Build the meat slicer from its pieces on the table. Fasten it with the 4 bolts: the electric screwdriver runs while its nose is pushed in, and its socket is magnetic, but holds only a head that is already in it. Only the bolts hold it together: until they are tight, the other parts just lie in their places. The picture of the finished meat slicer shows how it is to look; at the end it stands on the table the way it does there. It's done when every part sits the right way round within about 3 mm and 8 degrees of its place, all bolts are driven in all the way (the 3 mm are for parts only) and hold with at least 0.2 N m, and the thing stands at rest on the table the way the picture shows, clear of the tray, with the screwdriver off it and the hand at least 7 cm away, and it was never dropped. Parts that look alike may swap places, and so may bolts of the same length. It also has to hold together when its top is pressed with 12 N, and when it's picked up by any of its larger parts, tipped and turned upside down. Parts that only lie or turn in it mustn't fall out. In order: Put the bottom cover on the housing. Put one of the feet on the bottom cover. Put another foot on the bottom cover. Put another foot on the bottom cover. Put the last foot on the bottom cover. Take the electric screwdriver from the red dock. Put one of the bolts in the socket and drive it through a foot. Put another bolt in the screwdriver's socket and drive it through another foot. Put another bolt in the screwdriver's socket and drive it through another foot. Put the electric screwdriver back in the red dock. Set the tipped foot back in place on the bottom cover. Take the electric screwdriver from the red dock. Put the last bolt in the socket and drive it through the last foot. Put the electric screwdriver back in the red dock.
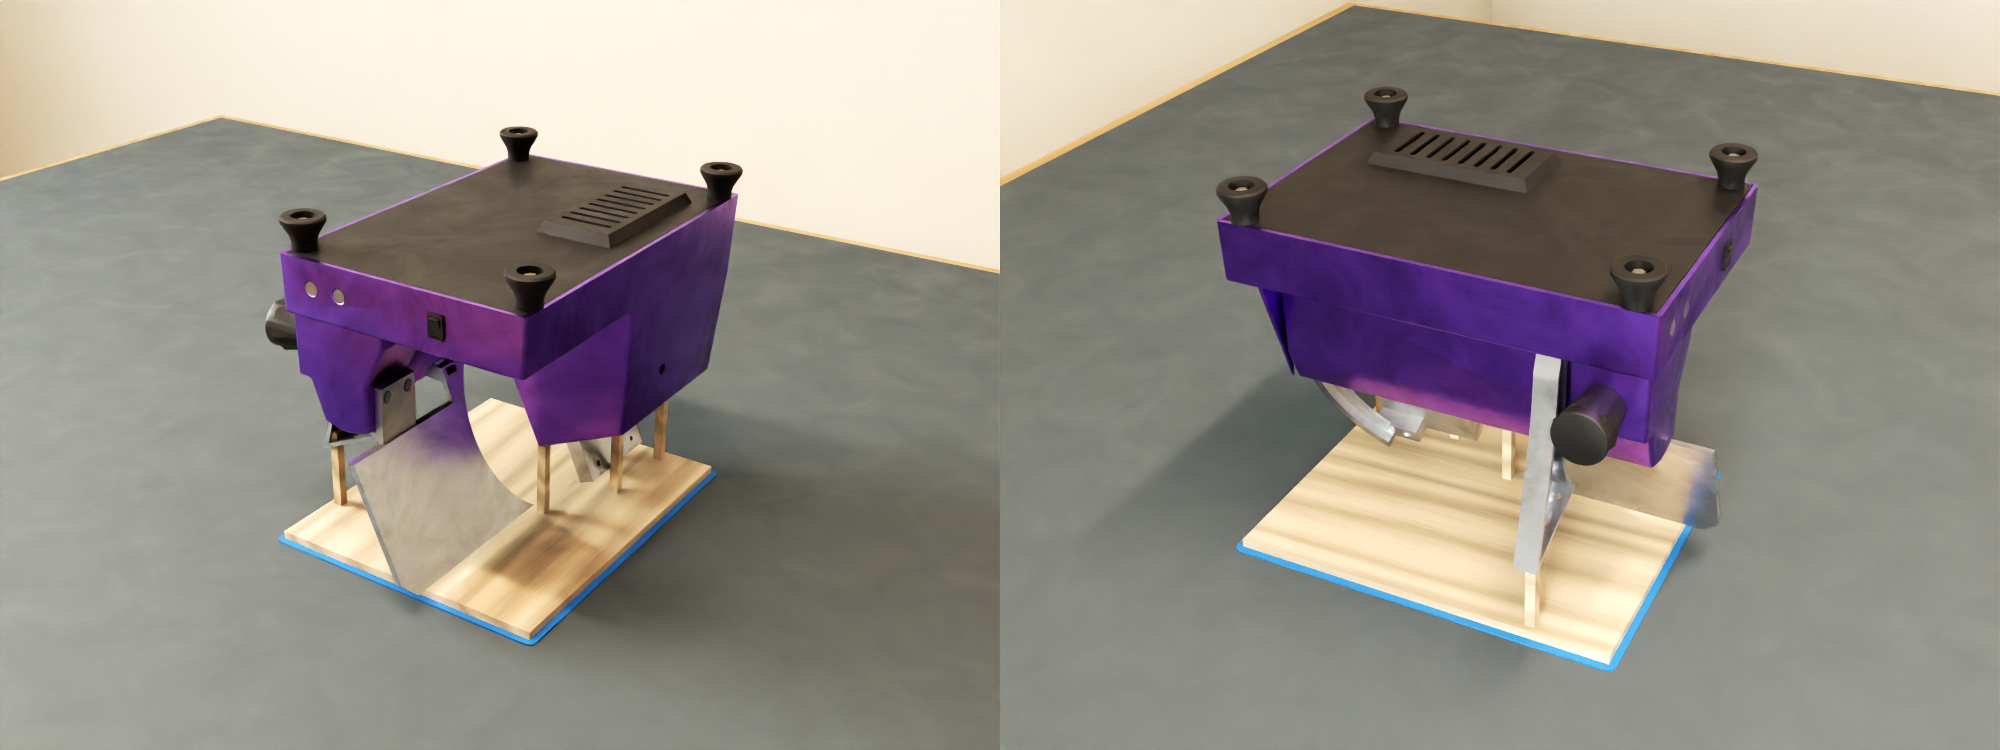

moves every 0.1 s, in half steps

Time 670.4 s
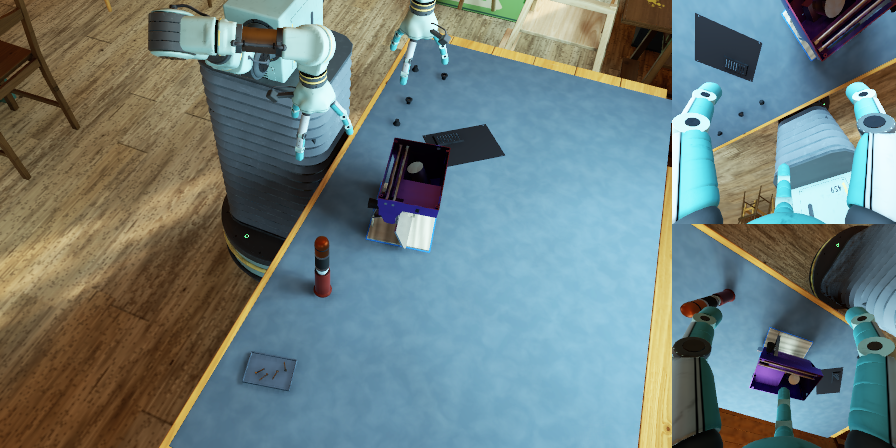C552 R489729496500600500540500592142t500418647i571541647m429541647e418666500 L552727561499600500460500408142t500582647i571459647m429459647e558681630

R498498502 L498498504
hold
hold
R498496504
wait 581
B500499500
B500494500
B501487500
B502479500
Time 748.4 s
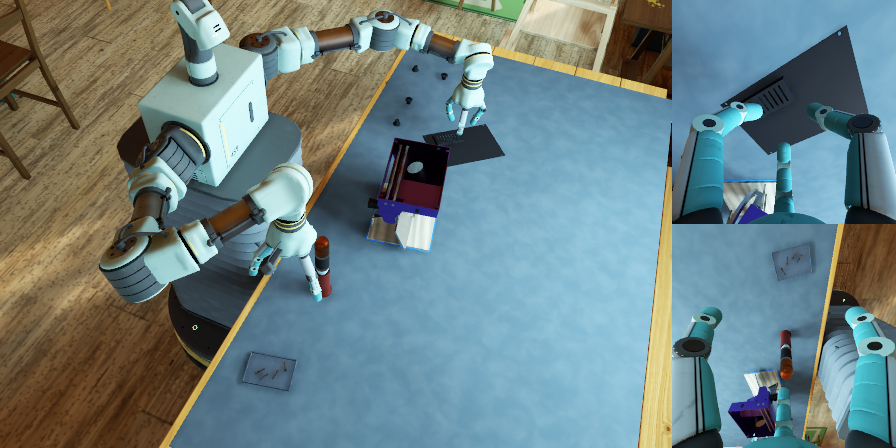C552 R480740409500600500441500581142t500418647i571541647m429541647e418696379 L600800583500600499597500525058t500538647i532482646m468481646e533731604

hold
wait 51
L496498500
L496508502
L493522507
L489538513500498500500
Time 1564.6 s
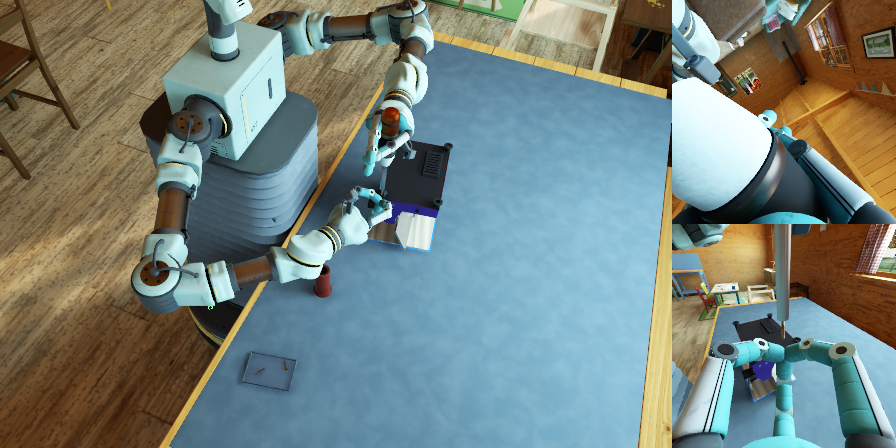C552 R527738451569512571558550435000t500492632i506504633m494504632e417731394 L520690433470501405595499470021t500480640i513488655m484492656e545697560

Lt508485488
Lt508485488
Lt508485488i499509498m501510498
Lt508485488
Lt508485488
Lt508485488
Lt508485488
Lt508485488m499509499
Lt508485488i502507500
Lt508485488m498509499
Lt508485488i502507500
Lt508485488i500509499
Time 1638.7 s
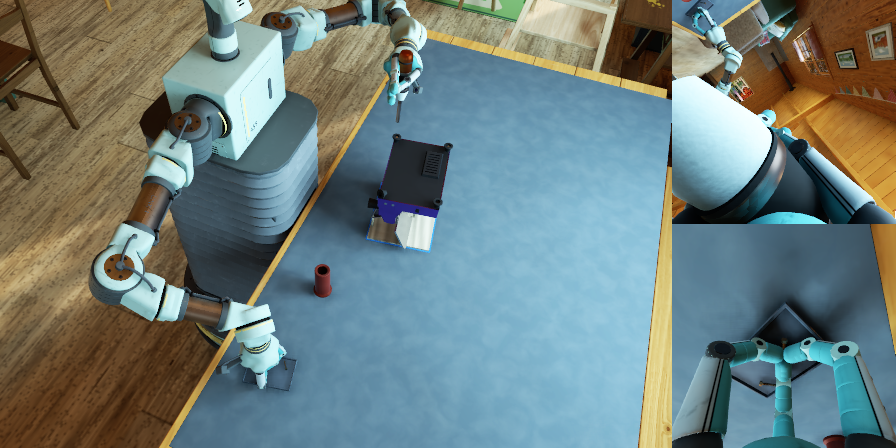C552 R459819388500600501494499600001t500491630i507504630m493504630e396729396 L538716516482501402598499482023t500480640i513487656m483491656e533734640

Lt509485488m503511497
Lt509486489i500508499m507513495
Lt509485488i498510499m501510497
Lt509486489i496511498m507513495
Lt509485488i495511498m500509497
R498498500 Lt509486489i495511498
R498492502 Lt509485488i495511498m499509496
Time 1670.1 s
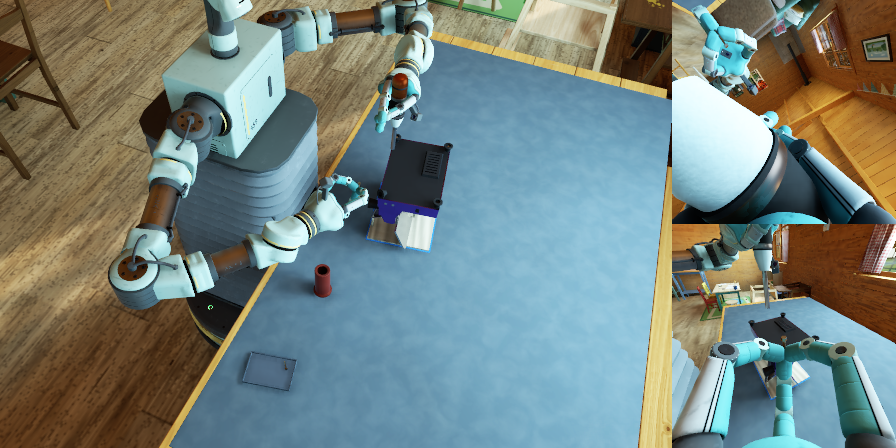C552 R515738460569512571558550435000t500493633i506504633m493504632e407729394 L527703474467503406594499467018t500480639i511489655m486493655e551717599

L463458381502510498500t509486488m498508499
L463456381502512498500t509486489
L465456379500512500500t509486489
L469454382500512500500t509486489
L472458390500510500500t509486489
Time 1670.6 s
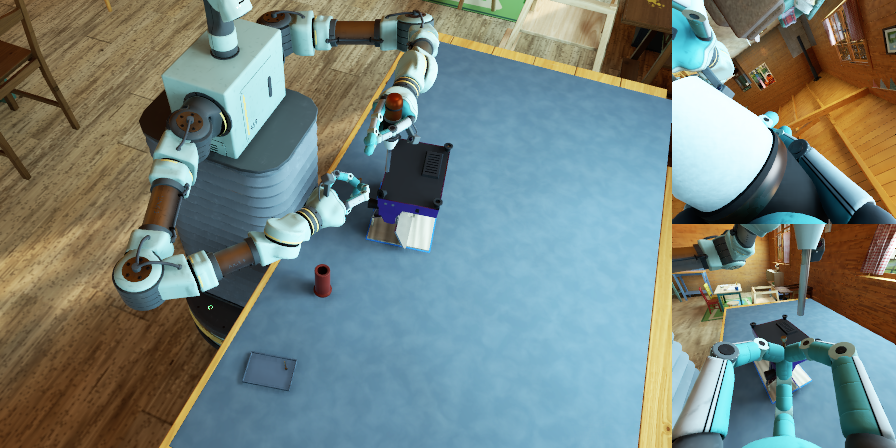C552 R515737462569511571558550436000t500493633i506504633m493504632e409729394 L521695449459504409591499459018t500480640i510489654m486493655e551712570

L478462408500508500500t509486489
L480470435500506500500t509486488i502507500
L487476461t509486488
Lt509486489i502507500
L496490496t509488490i503507500m499508500
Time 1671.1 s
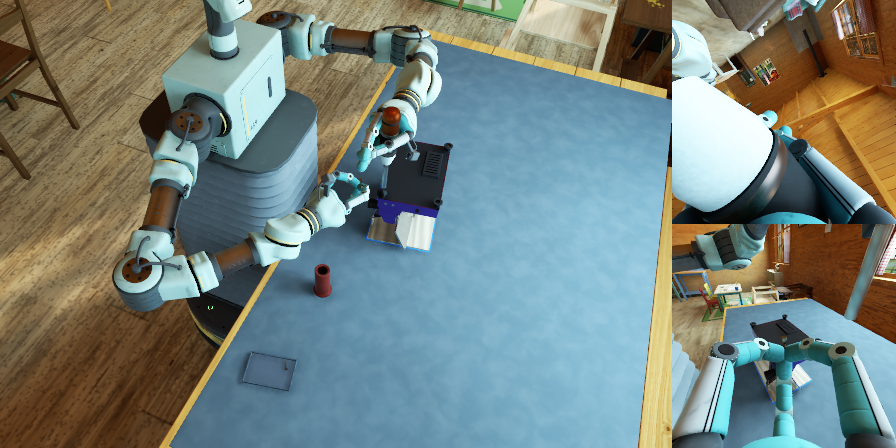C552 R515737462569511571558550436000t500493633i506504633m493504632e409729394 L517690435455503411589499455021t500478638i512488655m485493655e547711554

Lt509486489
Lt509486489i502507500m499508499
Lt509487490m498507499
Lt509486489
Lt509486489m501509499
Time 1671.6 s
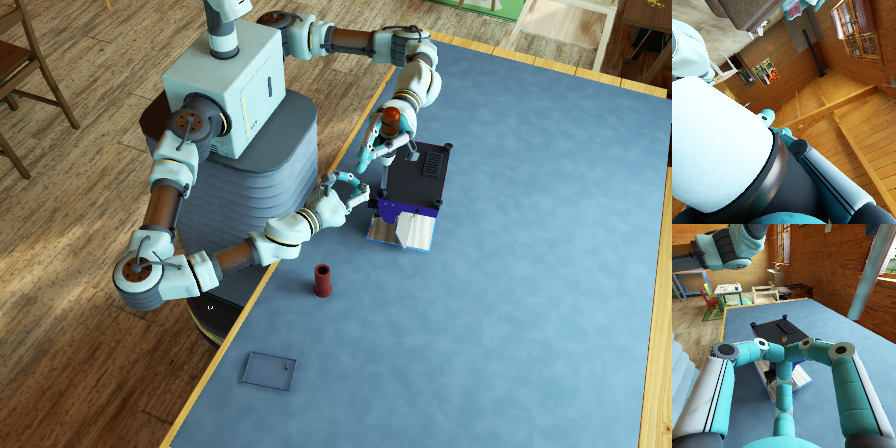C552 R515737462569511571558550436000t500493633i506504633m493504632e409729394 L517689434455503411589499455024t500480640i515486656m482491656e547711554

Lt509485488
L498496504t509485488
Lt509486489m501509499
Lt509486489i499509499m503510498
Lt509485488
Lt509486489m505511497
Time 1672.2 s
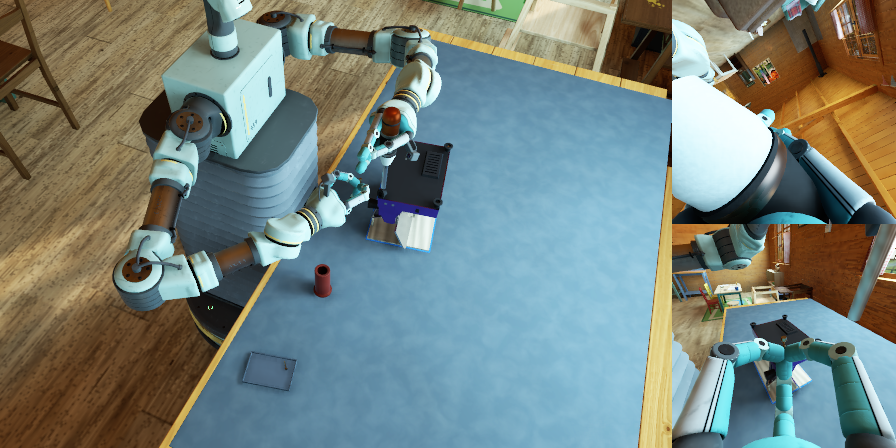C552 R515737462569511571558550436000t500493633i506504633m493504632e409729394 L517689434455503411589499455024t500480640i515487656m481490657e547711554

Lt509485488
Lt509486489i498509499m504511497
Lt509485488m503510497
Lt509486489i496510498m504511497
Lt509485488m502510497
Lt509486489m504511496
Lt509485488i499508498m502510497
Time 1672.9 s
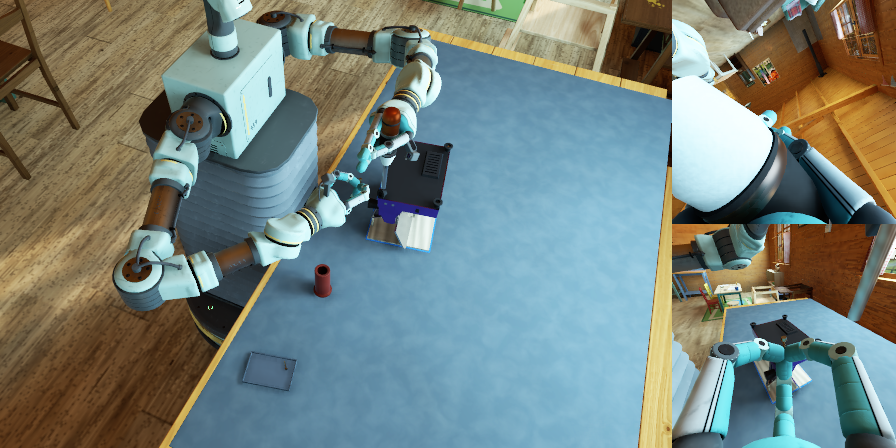C552 R515737462569511571558550436000t500493633i506504633m493504632e409729394 L517689434455503411589499455021t500480640i512488655m484491656e547711554

Lt509486489i499509498m501509497
Lt509486488m499508497
Lt509486489i501507499
Lt509486489m497507499
Lt509486489i502507500m494505501
Lt509486489i502506500m493504501
Lt509486489
Lt509486489i502507500m495505501
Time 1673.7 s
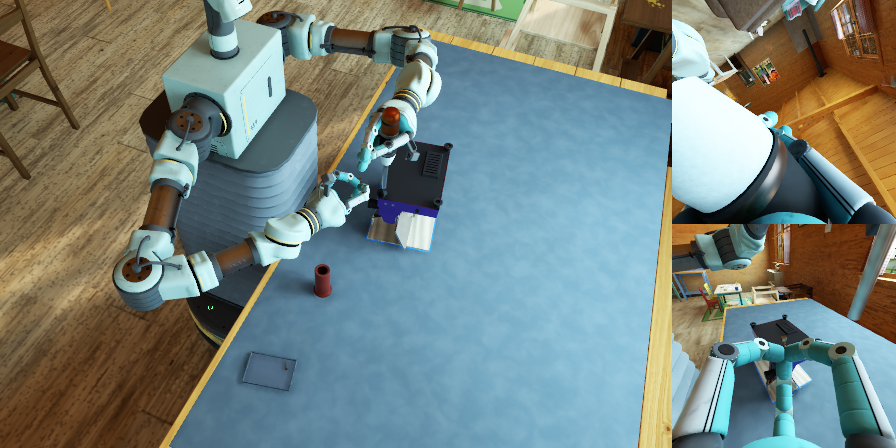C552 R515737462569511571558550436000t500493633i506504633m493504632e409729394 L517689434455503411589499455019t500480640i512488655m485493654e547711554

Lt509486488m494504501
Lt509486488m495505501
Lt509486489m497506500
Lt509488490i501507500
Lt509486489m499507499
Lt509486489
Lt509486489i500508499
Lt509486489i498509499m499507500
Lt509486488
R504496498 Lt509485488i500508499m500507499
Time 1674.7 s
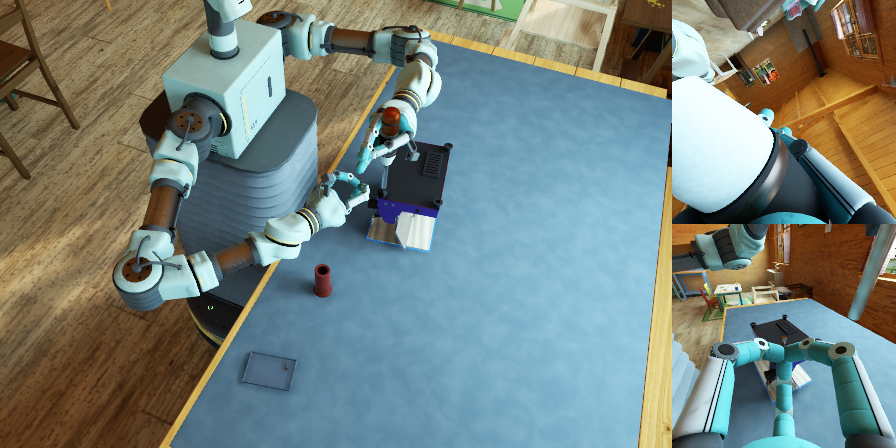C552 R515737462569511571558550436000t500493633i506504633m493504632e409729394 L517689434455503411589499455025t500479639i516486657m483491656e547711554

R511494491 Lt509486489m501508499
R526494478 Lt509486489i496510498m501508499
R537492467 Lt509486489i496510498
R546492456e536500497 Lt509485488i498510498m501508499
R546492454 Lt509486489i497511498m501508499
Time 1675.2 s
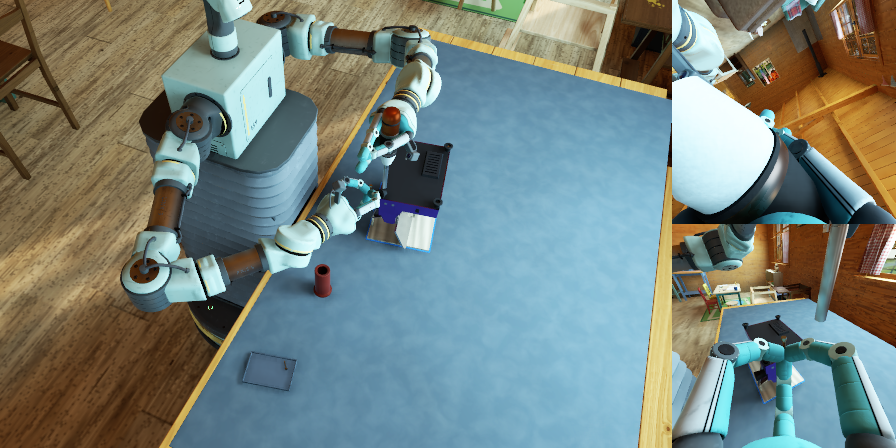C552 R522736455569511572558550436000t500493633i506504633m493504632e413729394 L517689434455503411589499455025t500480640i515486656m481490657e547711554

R539492462 Lt509485488i498510498m501508499
R528490473 Lt509486489i497511497
R515492487 Lt509485488i499510497m504509498
R506494495498502500500 Lt509486489i497511497
Lt509485488i499510497m503509498
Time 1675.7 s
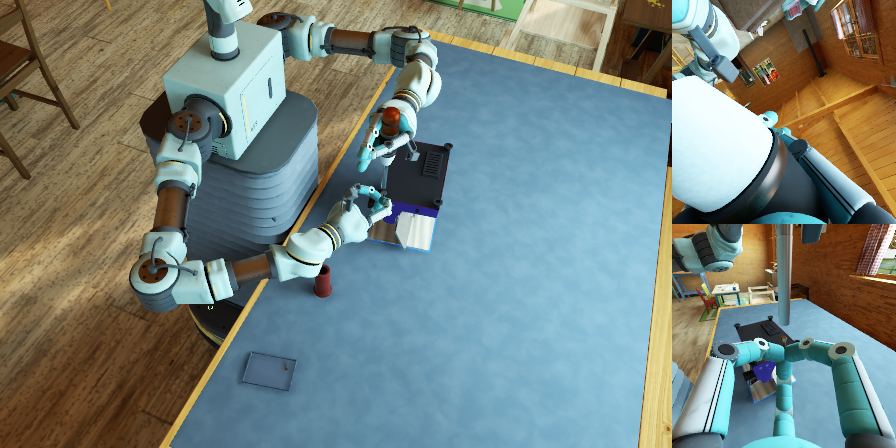C552 R526736451569511571558550436000t500493633i506504633m493504632e417729394 L517689434455503411589499455021t500480640i511489655m483490656e547711554

Lt509486489i500509497m503509498
Lt509486488i502507499m503510497
Lt509486489i504505500m503510497
Lt509486489i506504501
Lt509486489m502509498
Lt509486489i506504501
Lt509486489i506503502m500508498
Lt509486488m499508499
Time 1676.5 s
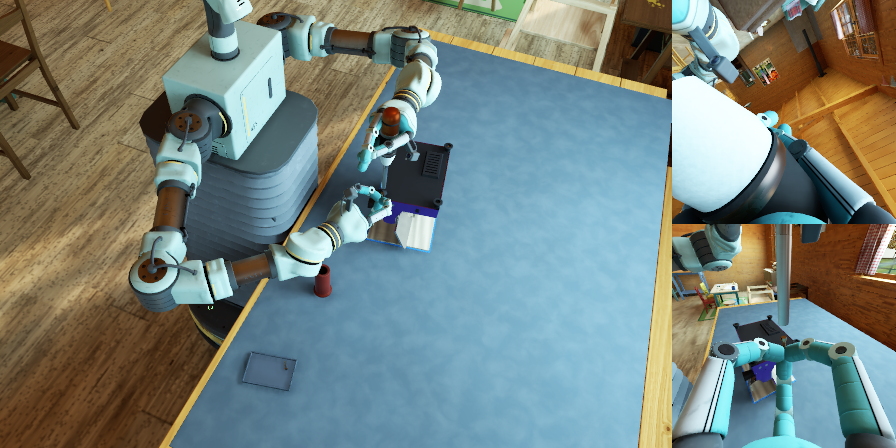C552 R527736451569512571558550435000t500493633i506504633m493504632e417729394 L517689434455503411589499455016t500480640i512489654m490494653e547711554

Lt509486489m498507499
Lt509487489i501506500m497507500
Lt509486489m497507500
Lt509487489i500506500m497507500
Lt509487490i498507499m497507500
Lt509486489m496507500
Lt509487490m496507500
Lt509486489m496507500
Lt509486488
Lt509485488
Lt509486489m500509499
Lt509486489
Lt509486489m500509499
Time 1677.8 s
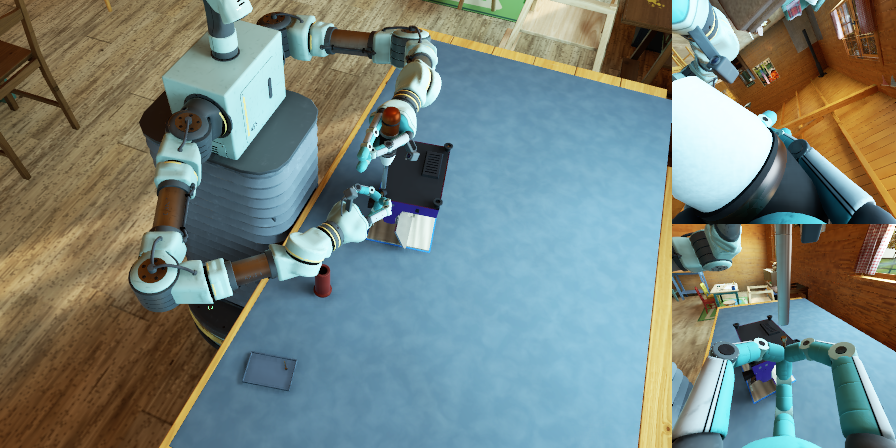C552 R527736450569512571558550435000t500493633i506504633m493504632e417729394 L517689434455503411589499455023t500480640i512488655m480490657e547711554

Lt509486488m499508499
Lt509486489i500507500m500509499
Lt509486489
Lt509487490m501510498
Lt509486489m503510498
Lt509486489m503510498
Lt509485488i496510498m504511497
Lt509485488i496511498
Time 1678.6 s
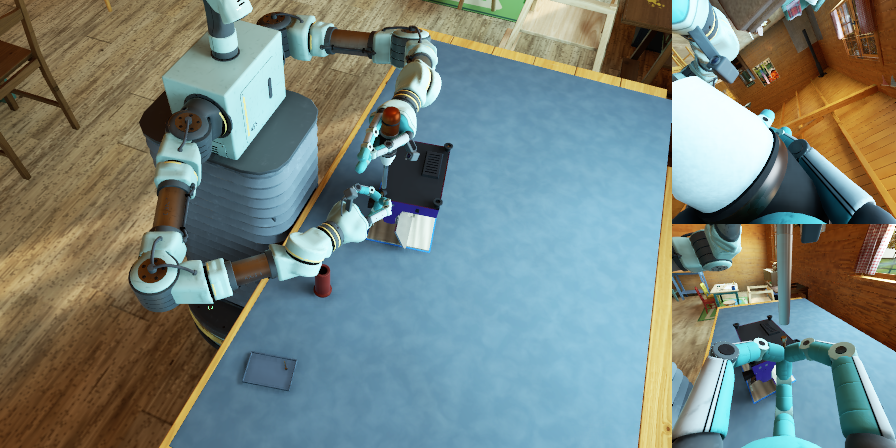C552 R527736450569512571558550435000t500493633i506504633m493504632e417729394 L517689434455503411589499455021t500480640i514486656m485493655e547711554

Lt509486488i497510498m503510497
Lt509486489i499509498m501509498
Lt509487489i500508499
Lt509487490i501508499m498507499
Lt509486489m498507500
Lt509486489
Lt509486489m498507500
Lt509486489i501508499
Lt509486489m500508499
Lt509486488i502507500
Lt509486488i503507500m501508498
Lt509486489i503507500
Lt509487490i501507500
Lt509488490i501507500m500508499
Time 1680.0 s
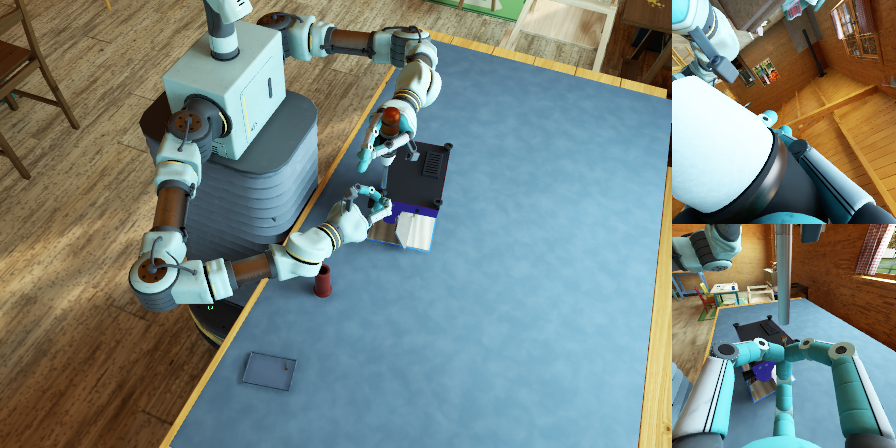C552 R527736450569512571558550435000t500493633i506504633m493504632e417729394 L517689434455503411589499455020t500480639i513488655m486493655e547711554

Lt509486489i501507500m499507499
Lt509486489m500507499
Lt509487490m500507499
Lt509486489i500508499m500507499
Lt509486488m500507499
Lt509485488i499508499m499507499
Lt509486489i498508499
Lt509487490
Lt509486489
Lt509486488i499508499m500507499
Lt509486488i497509498
Lt509486489
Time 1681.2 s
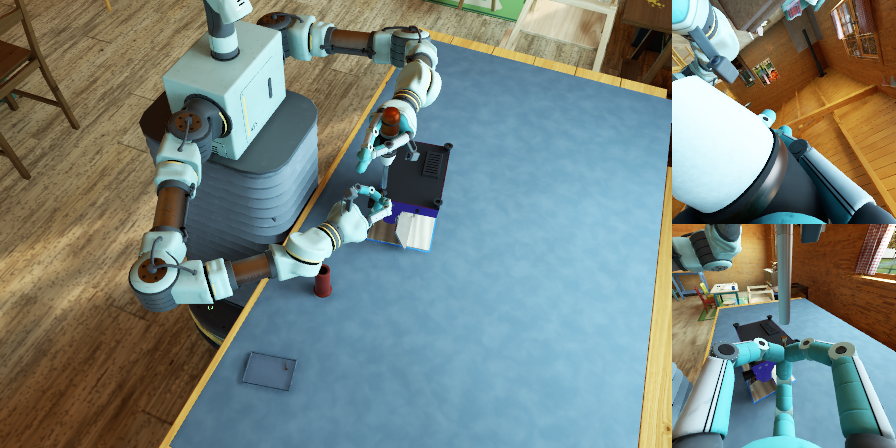C552 R527736450569512571558550435000t500493633i506504633m493504632e417729394 L517689434455503411589499455020t500478638i512488655m486493655e547711554

Lt509488490m499507500
Lt509486489m499506500
Lt509486489m499507499
Lt509487490i501506499m500507499
Lt509486488m502509499
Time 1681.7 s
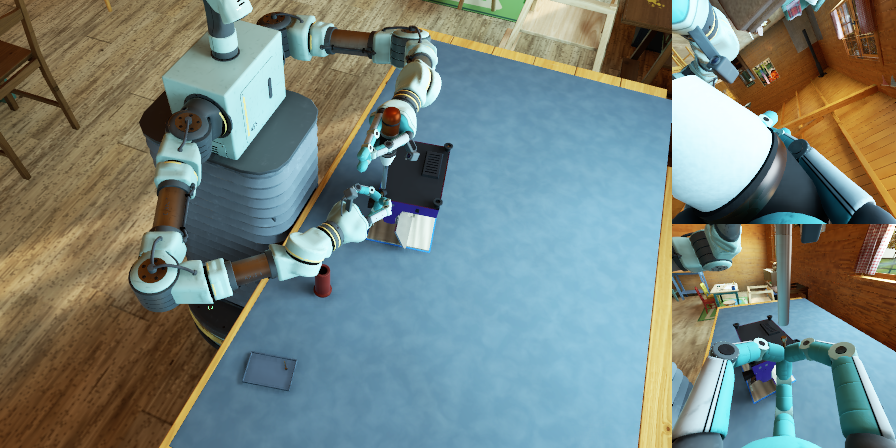C552 R527736450569512571558550435000t500493633i506504633m493504632e417729394 L517689434455503411589499455021t500480640i511489655m482490656e547711554

Lt509486489m502509498
Lt509486489i499507499m501509498
Lt509487490m499508499
Lt509486489m501509498
Lt509486489
Lt509486489
Lt509485488i501506500
Lt509486488m500508499
Lt509486489i502506500
Lt509487489i502505501m499508499
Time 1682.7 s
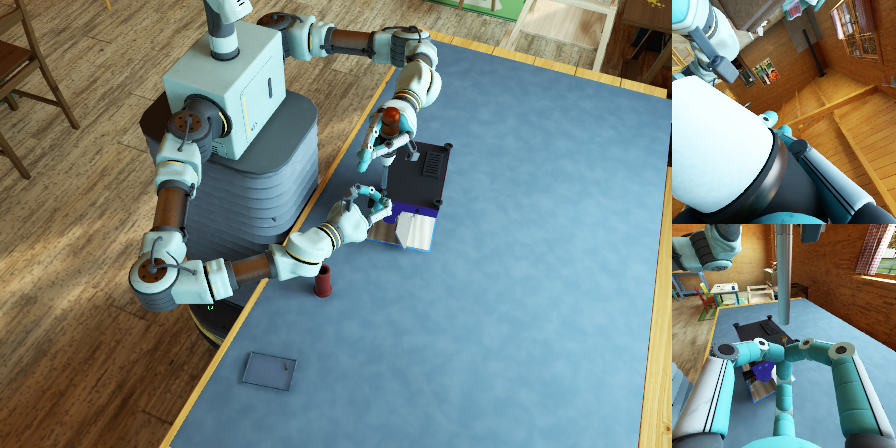C552 R527736450569512571558550435000t500493633i506504633m493504632e417729394 L517689434455503411589499455019t500479638i512488655m487493655e547711554

Lt509487490i503505501m498507499
Lt509486489m497507500
Lt509486489i502506500m498507500
Lt509486489m498507500
Lt509486488i499508499
Lt509486489m498508499
Lt509486489i498509499m499508499
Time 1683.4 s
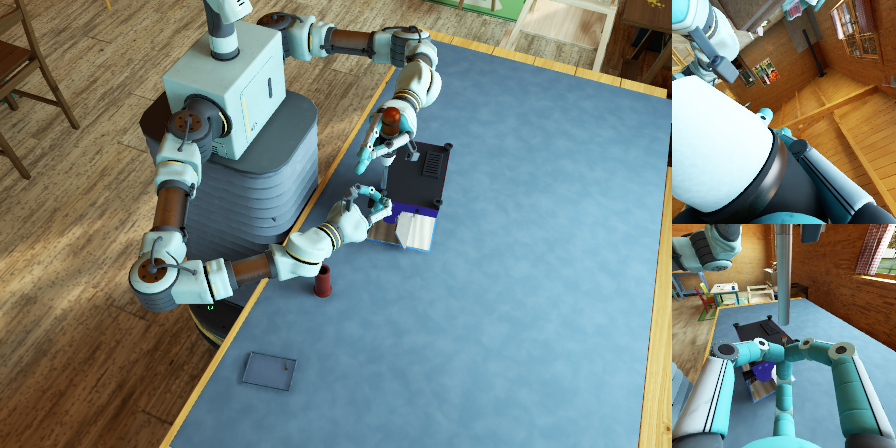C552 R527736450569512571558550435000t500493633i506504633m493504632e417729394 L517689434455503411589499455026t500479639i516485656m482491656e547711554

Lt509487490i498509499
Lt509486489i497509498m501509498
Lt509486489i498509499m503510498
Lt509485488i497509498
R500496504 Lt509486488i497509498m501509498
R501488506 Lt509486489i497509498
R503482508 Lt509487489i498508498
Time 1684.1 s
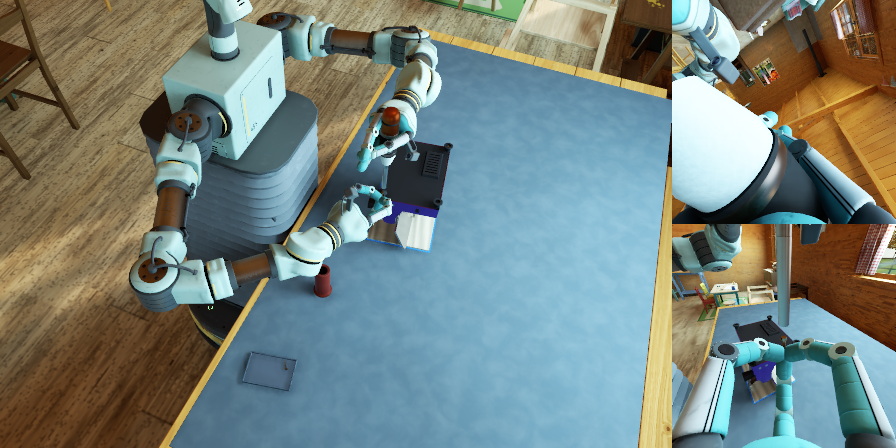C552 R527735451569512571558550435000t500493633i506504633m493504632e417729394 L517689434455503411589499455019t500479639i511489655m486493655e547711554

R503478508 Lt509487490i499508499
R501482506 Lt509486489i499508499
R500486504 Lt509486489i501507500m498507500
Lt509486489m498506500
R498494504 Lt509486489i501507500
